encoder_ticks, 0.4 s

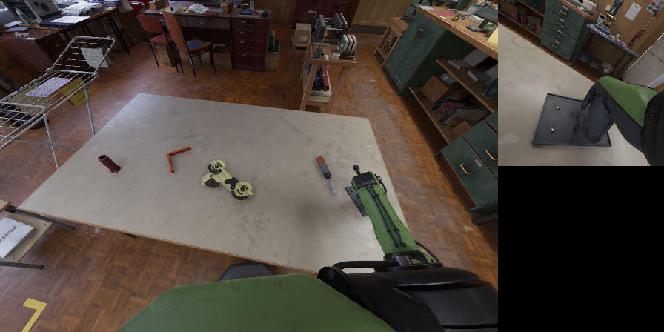R joints 3 40 77 -81 101, 406 -566 779, 12 -7 -99, -19 -98 4, 6, tips 17 32 106, 18 62 108, 6 43 74, -10 41 66. Torso joints 735. Base. Head -5 54. Camera 122 -7 1481, 59 -5 -81, -9 -100 0
2085,2503,2926,1131,3196,6,17,32,106,18,62,108,6,43,74,-10,41,66,735,0,0,2048,1992,2661

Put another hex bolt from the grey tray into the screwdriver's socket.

2122,2481,2846,1185,3179,5,17,32,106,18,62,108,6,43,74,-10,41,66,735,0,0,2048,1992,2661
